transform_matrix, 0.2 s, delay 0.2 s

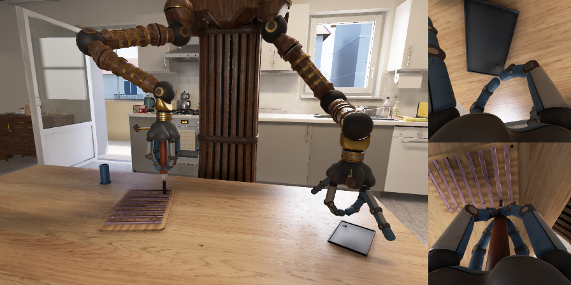R 527 -145 129, 4 -2 -100, -78 63 -5, 21, tips 0 -20 178, 21 -4 178, 4 21 177, -19 3 176. L 590 490 38, 0 -1 -100, 48 -88 0, 4, tips 0 12 163, 146 0 157, 0 -12 163, -146 0 157. Base. Camera 1362 241 408, -96 -21 -20, -22 98 1
right matrix: -0.627 -0.778 0.044 0.527 -0.779 0.627 -0.024 -0.145 -0.009 -0.049 -0.999 0.129; gripper: 0.021; thumb: 0.000 -0.020 0.178; index: 0.021 -0.004 0.178; middle: 0.004 0.021 0.177; ring: -0.019 0.003 0.176
left matrix: 0.879 0.478 -0.003 0.590 0.478 -0.879 -0.007 0.490 -0.006 0.004 -1.000 0.038; gripper: 0.004; thumb: 0.000 0.012 0.163; index: 0.146 0.000 0.157; middle: 0.000 -0.012 0.163; ring: -0.146 0.000 0.157
base: 0.000 0.000 0.000

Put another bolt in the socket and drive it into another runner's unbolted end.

right matrix: -0.628 -0.777 0.034 0.524 -0.778 0.628 -0.021 -0.146 -0.005 -0.040 -0.999 0.107; gripper: 0.006; thumb: 0.000 0.010 0.159; index: -0.020 0.000 0.148; middle: 0.000 -0.017 0.150; ring: 0.018 0.001 0.149
left matrix: 0.709 0.706 0.000 0.593 0.706 -0.709 0.001 0.484 0.000 -0.001 -1.000 0.035; index: 0.146 0.000 0.158
